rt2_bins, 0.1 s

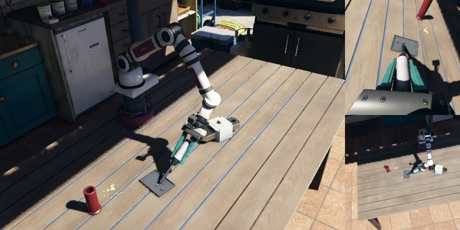R 387 -186 63, -16 -68 -72, -99 7 15, 32. Camera 943 -900 860, -52 65 -56, 80 60 -4

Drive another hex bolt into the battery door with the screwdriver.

0 127 128 129 129 136 135 255
